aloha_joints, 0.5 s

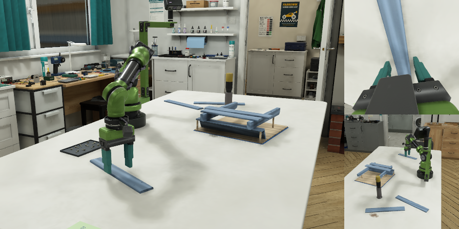R joints 42 63 -39 60 14 81 104, 279 -488 28, 0 0 -100, 42 91 0, 62. Camera 847 -1303 430, -42 88 -24, 90 43 0
[0.733, 1.095, -0.682, 1.044, 0.247, 1.413, 1.816, 0.66]

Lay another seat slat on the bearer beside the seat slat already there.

[0.734, 1.117, -0.675, 1.040, 0.264, 1.390, 1.825, 0.66]
